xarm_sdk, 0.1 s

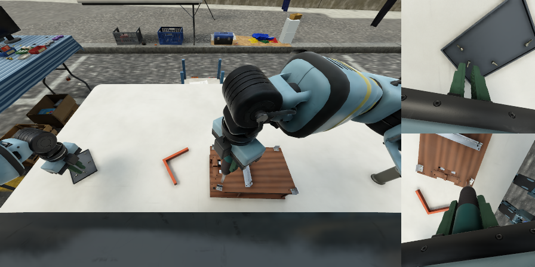R 332 -75 270, 1 -1 -100, -86 -51 0, 33. L 413 514 40, -1 0 -100, 99 -15 -1, 11. Base. Camera 154 0 613, 62 0 -78, 0 -100 0
right.set_servo_cartesian([332.0, -74.7, 269.6, -179.8, -0.6, -59.4])
right.set_gripper_position(252)
left.set_servo_cartesian([413.2, 514.3, 39.5, -179.3, -0.1, 81.4])
left.set_gripper_position(88)
base.move(0.0, 0.0, 0.0)

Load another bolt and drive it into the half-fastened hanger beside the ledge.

right.set_servo_cartesian([332.0, -74.7, 264.6, -179.8, -0.6, -59.4])
right.set_gripper_position(0)
left.set_servo_cartesian([413.1, 514.3, 39.6, -179.3, -0.1, 81.3])
base.move(-0.1, 0.2, 0.0)
